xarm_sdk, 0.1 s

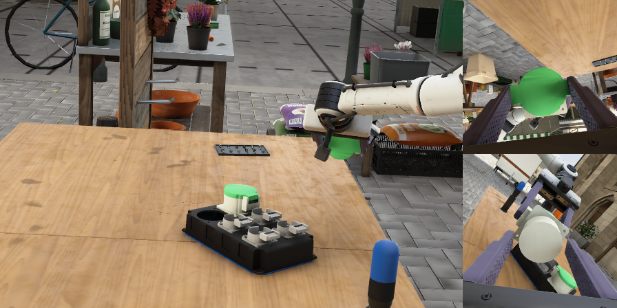R 441 76 942, 0 100 0, 86 0 50, 78. L 437 158 946, 0 -85 -53, 100 0 1, 82. Base. Camera 268 1755 1363, 24 -93 -27, -96 -26 6
right.set_servo_cartesian([440.6, 76.4, 941.7, 90.1, -59.8, 179.7])
right.set_gripper_position(520)
left.set_servo_cartesian([436.9, 157.6, 946.1, 179.4, 58.3, 89.4])
left.set_gripper_position(543)
base.move(0.0, 0.0, 0.0)

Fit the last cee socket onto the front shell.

right.set_servo_cartesian([439.8, 61.2, 941.6, 90.0, -59.8, 179.6])
left.set_servo_cartesian([445.2, 175.2, 957.1, 176.6, 55.9, 86.9])
left.set_gripper_position(476)
